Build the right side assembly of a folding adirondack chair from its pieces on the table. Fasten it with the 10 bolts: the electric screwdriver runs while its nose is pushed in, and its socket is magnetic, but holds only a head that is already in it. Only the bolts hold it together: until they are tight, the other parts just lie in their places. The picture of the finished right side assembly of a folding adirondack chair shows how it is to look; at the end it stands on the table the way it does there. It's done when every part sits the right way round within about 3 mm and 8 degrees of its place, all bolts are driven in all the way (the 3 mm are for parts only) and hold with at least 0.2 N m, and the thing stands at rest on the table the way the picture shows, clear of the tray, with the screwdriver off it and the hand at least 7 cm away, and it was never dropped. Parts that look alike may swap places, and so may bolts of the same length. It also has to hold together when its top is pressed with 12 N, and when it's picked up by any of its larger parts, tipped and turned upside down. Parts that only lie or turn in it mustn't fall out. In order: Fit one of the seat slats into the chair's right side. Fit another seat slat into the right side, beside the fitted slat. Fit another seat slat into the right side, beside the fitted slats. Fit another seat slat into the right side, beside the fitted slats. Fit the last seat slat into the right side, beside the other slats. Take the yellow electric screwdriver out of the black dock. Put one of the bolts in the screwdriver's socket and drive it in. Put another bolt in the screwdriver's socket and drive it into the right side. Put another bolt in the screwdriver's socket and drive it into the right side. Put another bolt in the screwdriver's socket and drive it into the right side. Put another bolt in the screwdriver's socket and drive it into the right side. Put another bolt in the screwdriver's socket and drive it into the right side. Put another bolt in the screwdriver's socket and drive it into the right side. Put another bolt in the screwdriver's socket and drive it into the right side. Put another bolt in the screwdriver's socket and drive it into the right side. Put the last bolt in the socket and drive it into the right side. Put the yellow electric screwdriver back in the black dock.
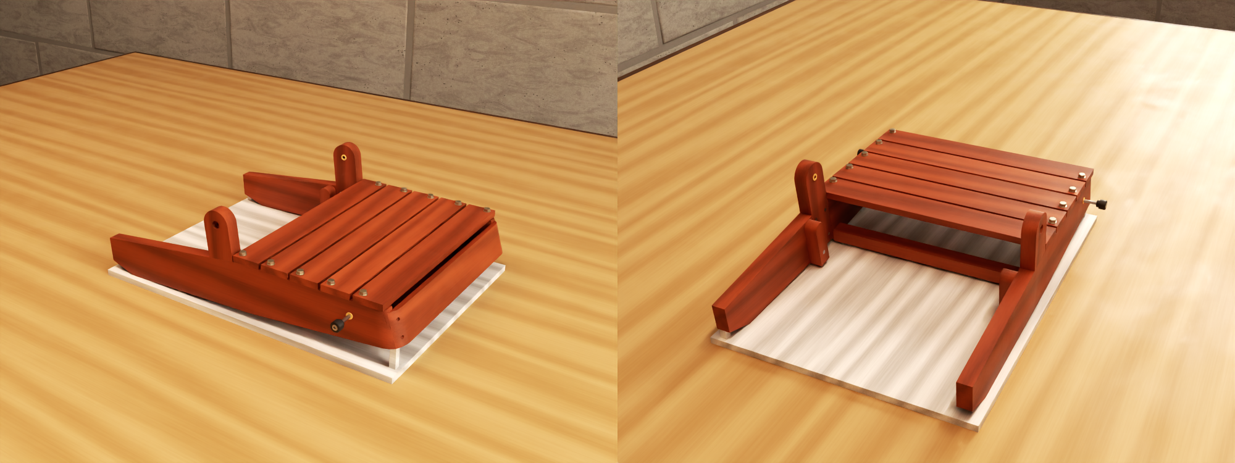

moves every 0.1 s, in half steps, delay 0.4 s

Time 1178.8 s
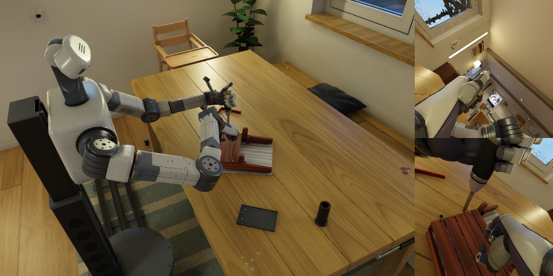C539 R506738533493599507592504539006t518532606i518562608m507544574r490540566l479539560e485690436 L505689544485476404406532507000t569407580i522451586m505457581r489459578l471456574e413711567

R500504500500500500500
hold
hold
hold
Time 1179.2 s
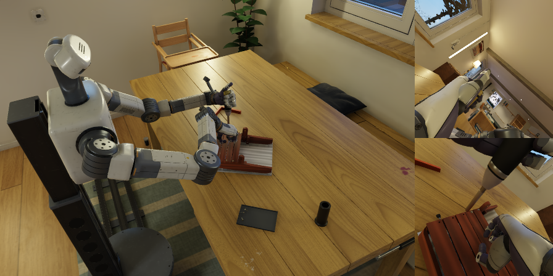C539 R507743536500600501594500535006t518532606i518562608m507544574r490540566l479539560e483690443 L505689544485476404406532507000t569407580i522451586m505457581r489459578l471456574e413710567

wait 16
L498504500
L498508500
L498510500
L500508498
hold
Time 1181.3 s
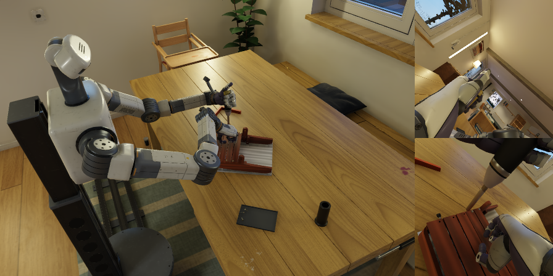C539 R507744536500600501594500535006t518532606i518562608m507544574r490540566l479539560e483691443 L505689544485476404406532507000t569407580i522451586m505457581r489459578l471456574e413710567

L500502498
L498500500
hold
hold
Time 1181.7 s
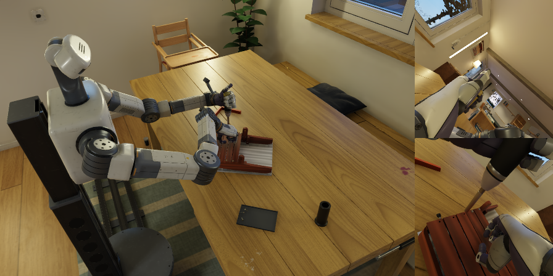C539 R507744536500600501594500535006t518532606i518562608m507544574r490540566l479539560e483691443 L505691544485476404406532507000t569407580i522451586m505457581r489459578l471456574e413711567

L500498500
hold
hold
hold
